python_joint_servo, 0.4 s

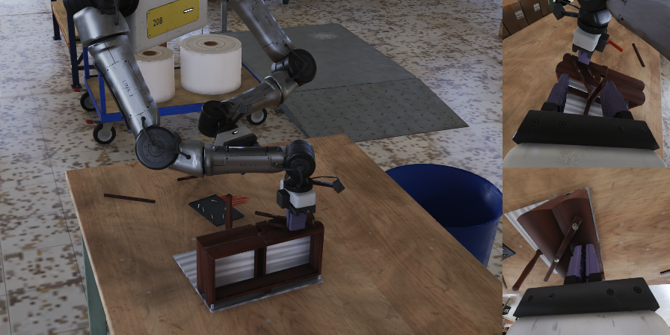R joints 30 7 -38 72 23 -92 157, 529 -93 180, 0 0 -100, 83 -56 0, 5. L joints 39 17 -103 111 -35 -84 -87, 369 -47 275, 90 -26 -36, -27 -96 0, 54. Torso joints 583. Base. Camera 1321 -1507 1174, -49 74 -46, 83 56 2
right.servo_j([0.520, 0.118, -0.661, 1.249, 0.400, -1.613, 2.738])
right.gripper.move(0.005)
left.servo_j([0.675, 0.302, -1.800, 1.935, -0.614, -1.475, -1.517])
left.gripper.move(0.054)
torso.move(0.583)
base.move(0.000, 0.000, 0.000)

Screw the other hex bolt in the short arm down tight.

right.servo_j([0.573, 0.175, -0.790, 1.246, 0.512, -1.575, 2.105])
right.gripper.move(0.020)
left.servo_j([0.674, 0.302, -1.801, 1.934, -0.616, -1.473, -1.516])
